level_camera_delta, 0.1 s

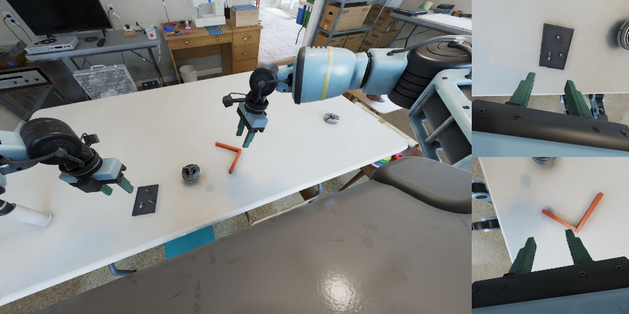R 24 405 386, -25 96 -10, -36 0 93, 50. L -344 428 201, 0 100 -1, 99 0 11, 50. Base. Head -20 53. Camera 578, 0 80 60, 100 0 0

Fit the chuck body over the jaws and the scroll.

L500500500500500500500 B500499500
